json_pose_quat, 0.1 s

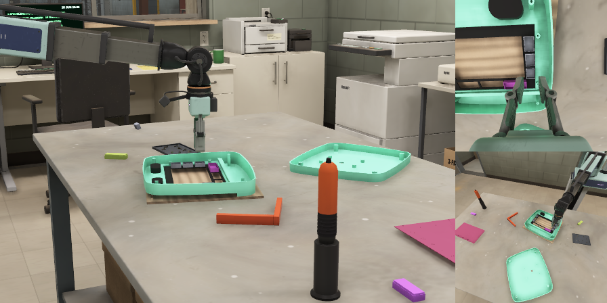R 688 -227 76, -2 1 -100, 27 96 0, 28. Base. Camera 70 -1856 473, 38 89 -23, 92 -40 -1
{"arm": {"position": [0.688, -0.227, 0.076], "rotation": [0.008, -0.135, -0.991, -0.002], "gripper": 0.028}, "base": [0.000, 0.000, 0.000]}

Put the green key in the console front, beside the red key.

{"arm": {"position": [0.688, -0.227, 0.079], "rotation": [0.009, -0.136, -0.991, -0.002]}}
